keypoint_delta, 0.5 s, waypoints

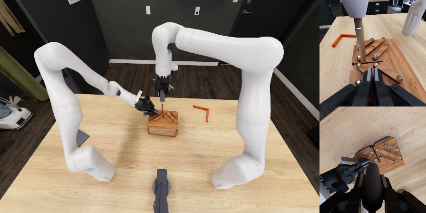R 15 492 504, -1 100 -1, 84 1 -55, 29. L -30 658 500, 86 47 -20, -23 0 -97, 4. Camera 1581, 0 77 64, 100 0 0

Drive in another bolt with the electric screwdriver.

R499499499509500496494499506 L500502499499499496501500505
